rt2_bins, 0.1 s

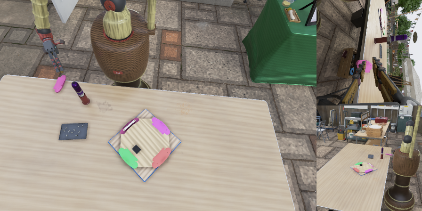R 208 -380 52, 79 48 -39, 37 13 92, 22. Base. Camera 858 241 959, -45 4 -89, -7 99 8

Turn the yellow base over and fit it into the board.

0 131 129 129 123 134 137 214 128 128 128
